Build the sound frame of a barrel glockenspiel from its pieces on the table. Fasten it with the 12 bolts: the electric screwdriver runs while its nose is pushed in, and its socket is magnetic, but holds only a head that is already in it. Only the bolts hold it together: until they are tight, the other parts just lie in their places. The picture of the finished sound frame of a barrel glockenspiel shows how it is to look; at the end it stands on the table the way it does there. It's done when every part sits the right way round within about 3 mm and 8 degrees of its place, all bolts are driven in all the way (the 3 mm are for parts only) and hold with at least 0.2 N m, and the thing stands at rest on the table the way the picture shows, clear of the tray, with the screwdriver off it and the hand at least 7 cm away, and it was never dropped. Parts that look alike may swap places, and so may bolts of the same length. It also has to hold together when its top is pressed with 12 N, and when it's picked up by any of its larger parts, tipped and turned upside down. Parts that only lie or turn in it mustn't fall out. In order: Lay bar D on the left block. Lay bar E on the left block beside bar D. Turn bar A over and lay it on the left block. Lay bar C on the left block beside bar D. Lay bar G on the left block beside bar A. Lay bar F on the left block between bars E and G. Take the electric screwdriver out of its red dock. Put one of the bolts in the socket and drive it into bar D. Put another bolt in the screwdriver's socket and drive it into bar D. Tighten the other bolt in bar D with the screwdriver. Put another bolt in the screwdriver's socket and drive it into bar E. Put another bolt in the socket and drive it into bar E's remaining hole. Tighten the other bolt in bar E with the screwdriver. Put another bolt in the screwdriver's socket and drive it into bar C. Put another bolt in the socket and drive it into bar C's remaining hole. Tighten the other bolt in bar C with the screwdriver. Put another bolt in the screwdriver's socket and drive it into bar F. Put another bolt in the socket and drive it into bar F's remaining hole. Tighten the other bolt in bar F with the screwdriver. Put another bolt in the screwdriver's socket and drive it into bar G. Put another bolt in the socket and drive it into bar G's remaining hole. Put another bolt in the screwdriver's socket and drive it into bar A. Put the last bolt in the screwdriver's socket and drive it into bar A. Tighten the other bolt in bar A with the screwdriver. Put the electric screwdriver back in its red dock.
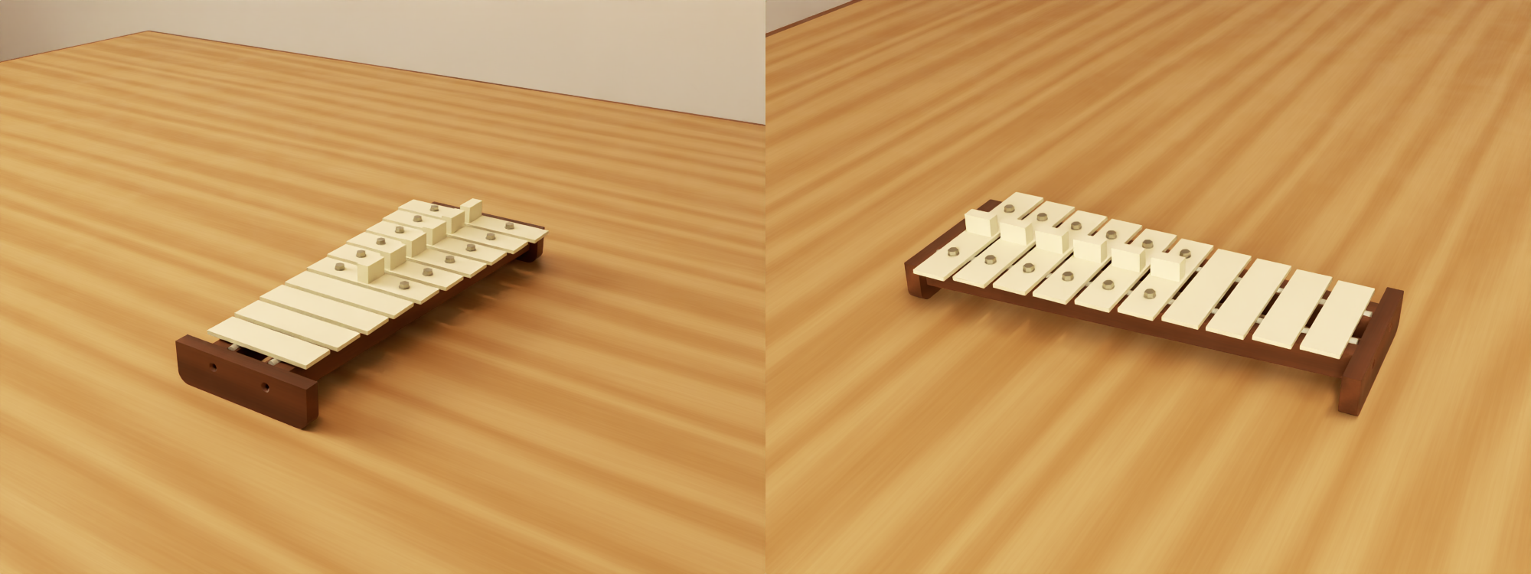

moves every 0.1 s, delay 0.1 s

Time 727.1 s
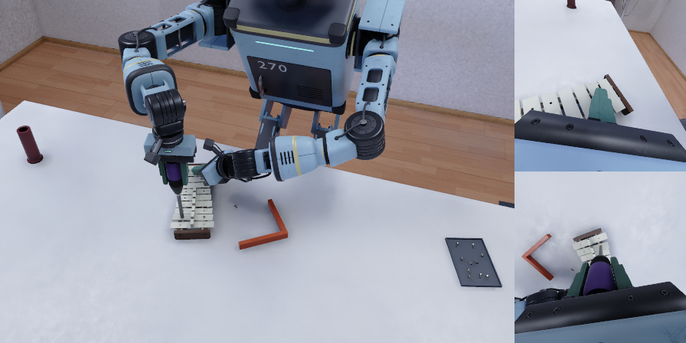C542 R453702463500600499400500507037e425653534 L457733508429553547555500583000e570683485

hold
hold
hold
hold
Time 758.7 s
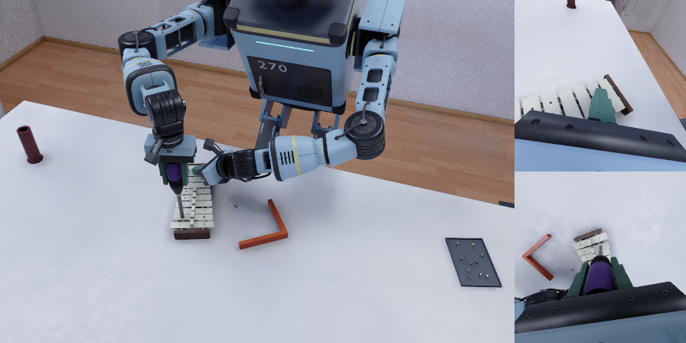C542 R453702463500600499400500507037e425653534 L457733508429553547555500583000e570683485

hold
hold
hold
hold
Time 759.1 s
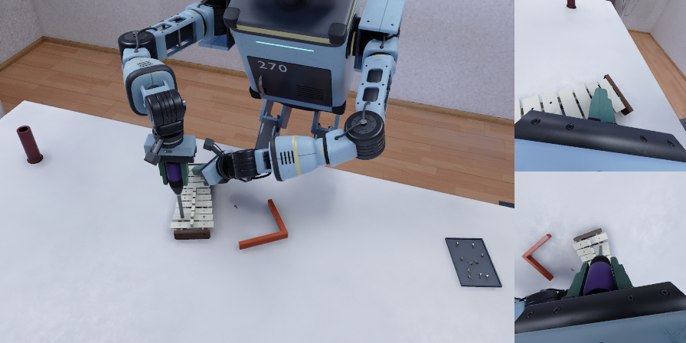C542 R453702463500600499400500507037e425653534 L457733508429553547555500583000e570683485

hold
hold
hold
hold
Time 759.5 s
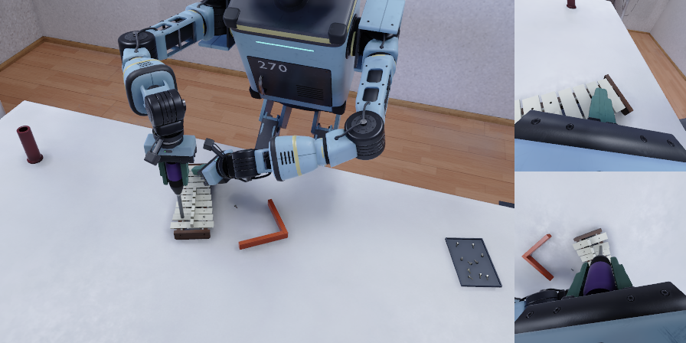C542 R453702463500600499400500507037e425653534 L457733508429553547555500583000e570683485

hold
hold
hold
hold
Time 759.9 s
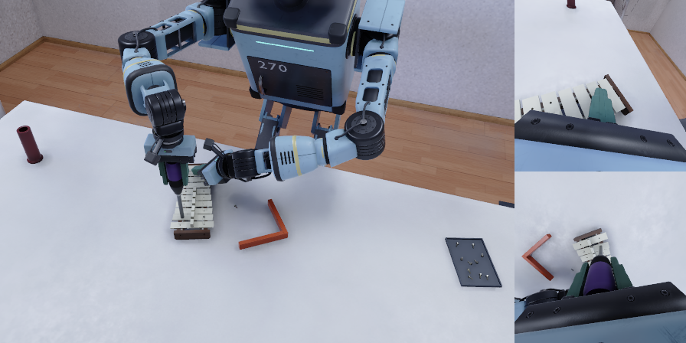C542 R453702463500600499400500507037e425653534 L457733508429553547555500583000e570683485

hold
R498507500
R498502500
R498496500
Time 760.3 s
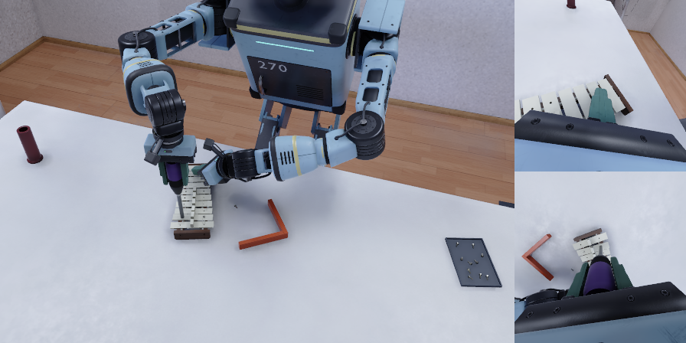C542 R453702463500600499400500507037e425653534 L457733508429553547555500583000e570683485

R499489500
R500483502
R500480508
R498481517 L502508501
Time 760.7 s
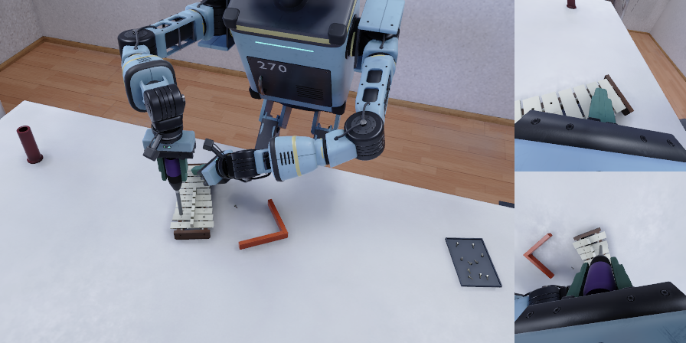C542 R453697464499600500400499507037e424650535 L457733508429553547555500583000e570683485

R497479527e480487518 L502503501
R496477534 L502497500499500497514e499489497
R497475536e477488523 L504486498499499496500
R497477539 L511481495497499492500
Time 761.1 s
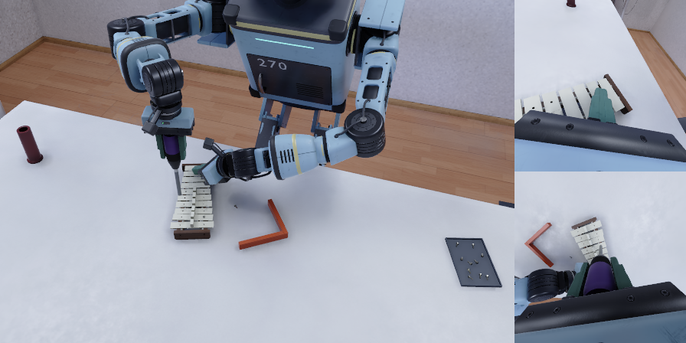C542 R451688476499600499400499507037e414646544 L458732508431555547555499583010e570679484

R498470537 L521480484492498484500
R498479537 L535496479490496475500
R498478531 L540496472487494472500
R498483525e491486518 L543499472486493471500
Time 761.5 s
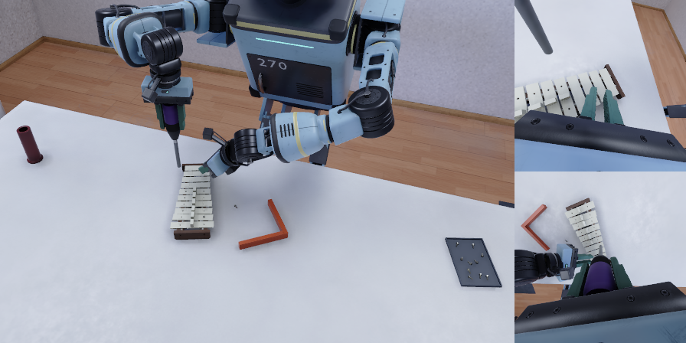C542 R450677492499600499400499507037e406641554 L469726501447577536550494586014e570652481

R499488517 L543497470485493471500e486444512
R499491511e497489510 L541495469484492472500
R499494505 L531490468485493475500
L521493472487494479500
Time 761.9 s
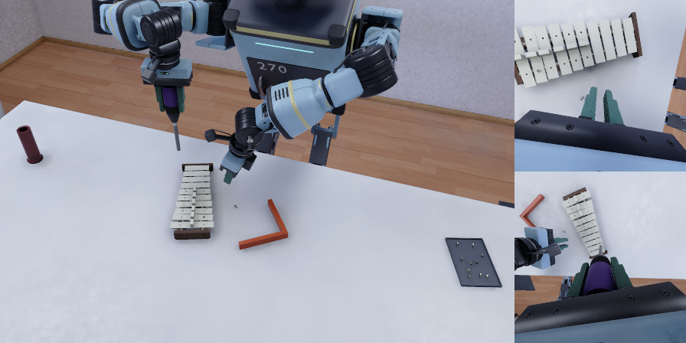C542 R449672499499600499400499507037e404636558 L487724488482598512537496593014e563632487

L512502481491496486500
L505511490495498492500
L502514496
L500511499
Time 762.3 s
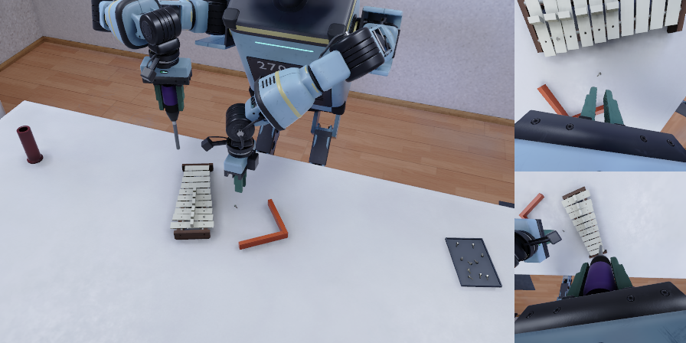C542 R449672499500600500400500507037e404636558 L492726480500600500532500595014e557632490

hold
L500502501
hold
hold
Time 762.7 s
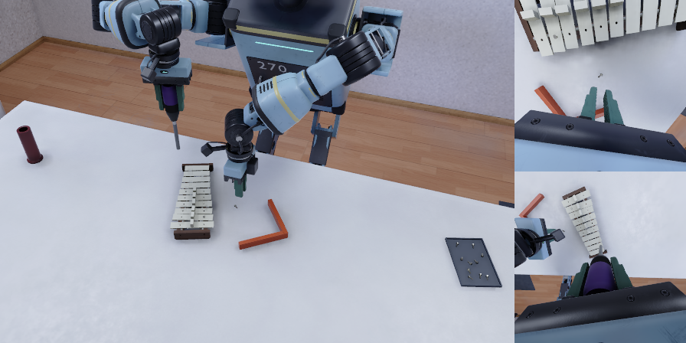C542 R449672499500600500400500507037e404636558 L492728480500600500532500595014e557632490

L500500500
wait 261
L500500500500501500494
L499503500500504500500
L499507499500509500500
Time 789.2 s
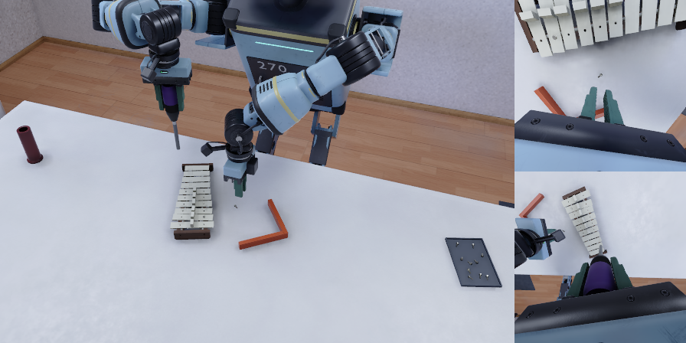C542 R449672499500600500400500507037e404636558 L492729480500600500534500594006e557633490

L498512499500518500500
L496517498500525500500
L496519498500526500500e495518498
Re500499500 L496517498500525500500
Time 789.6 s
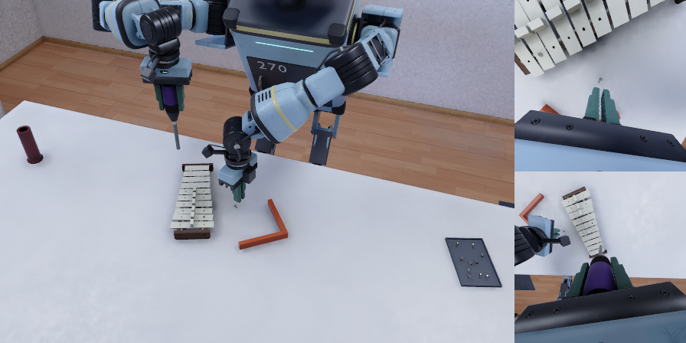C542 R449672499500600500400500507037e404637558 L490736480500600500563500577006e555640488

L497511498500519500500e502520495
R501497500e500496501 L497506498500512501500
L501507500500506500500e502511497
hold
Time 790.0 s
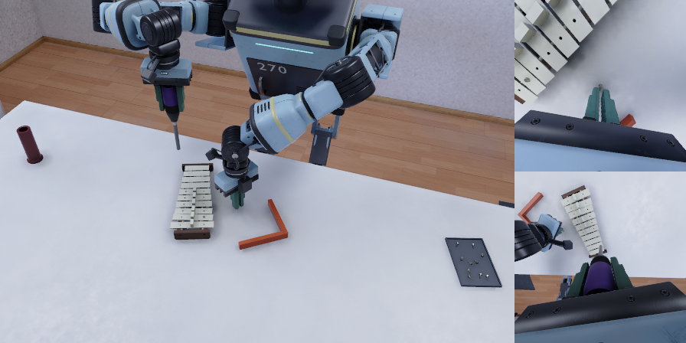C542 R450671499499600499400500507037e404635558 L489738478500600500578500562006e556645487

hold
hold
hold
hold
hold
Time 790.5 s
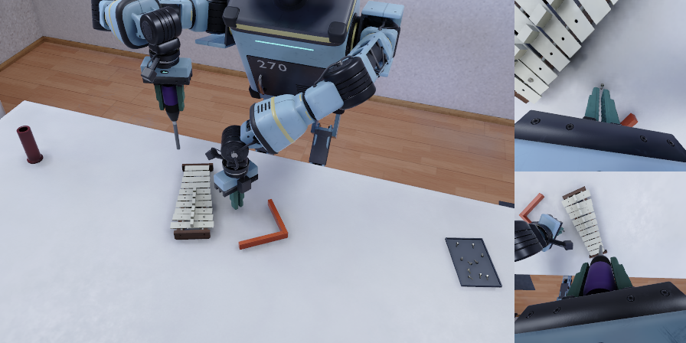C542 R449672499500600500400500507037e404635558 L489739479500600500578500563006e556646487

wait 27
L500502501
L500505501
L501507500500501500500
L500507499
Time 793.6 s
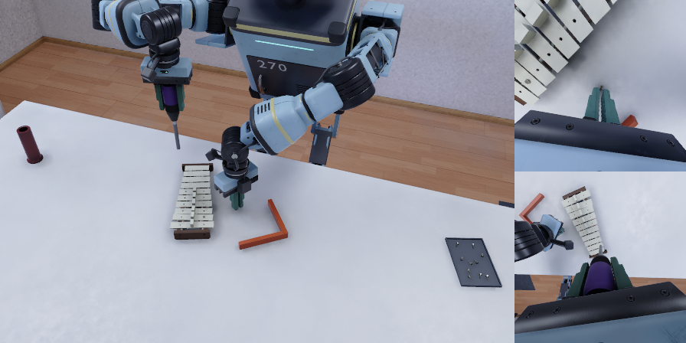C542 R449672499500600500400500507037e404635558 L489741479500600500578500562006e556647487

L500505500500500500500
hold
hold
L500500500500500500494
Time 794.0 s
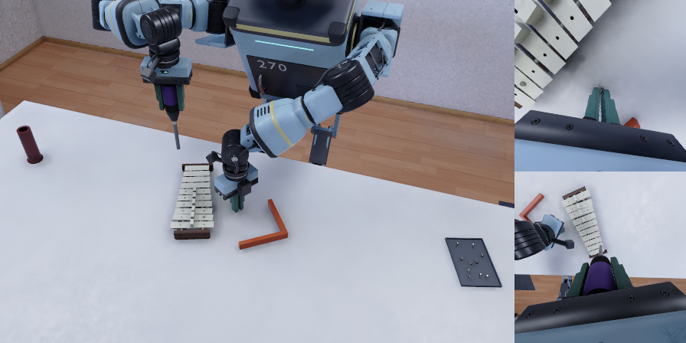C542 R449672499500600500400500507037e404635558 L489742479500600500578500562006e555648487

hold
hold
hold
hold
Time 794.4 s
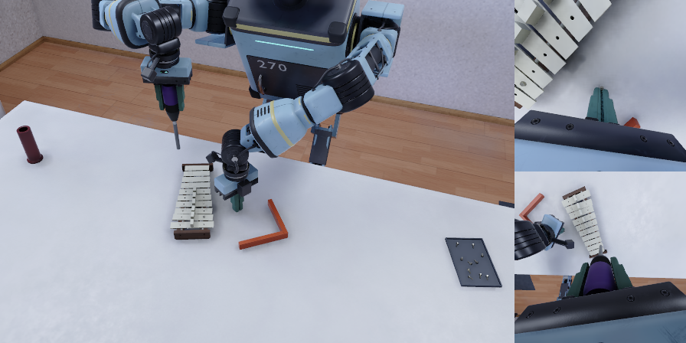C542 R449672499500600500400500507037e404635558 L489742479500600500578500562002e555648487

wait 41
L500499500
L500495500
R501499500 L501490500
R504499499 L500483501501499501500
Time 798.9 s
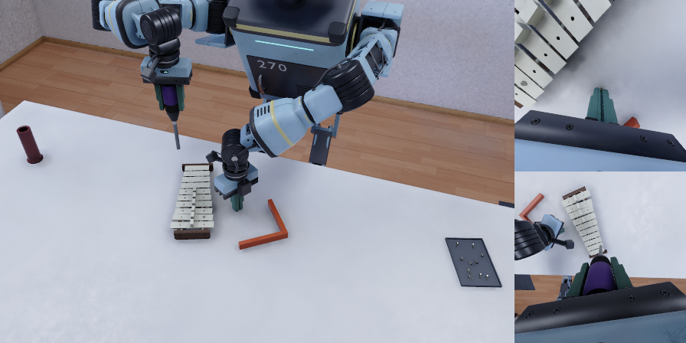C542 R449672499500600500400500507037e404635558 L489741479500600500578500562002e556647486

R509500497 L499478501502498504500
R517502494 L499481503504496511500
R524503491 L498486504508493518500e535494488
R531504489 L498490505511490523500
